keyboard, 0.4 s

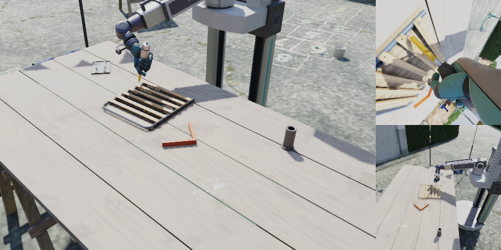R -193 732 1491, 5 39 -92, 87 44 23, 0, tips 36 65 102, 19 31 73, 6 29 74, -8 26 69, -21 27 70. Base. Camera 853, 1 56 83, 100 -1 0

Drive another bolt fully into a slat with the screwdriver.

> a2 f1 s5 index 2 0 0 middle -1 0 0
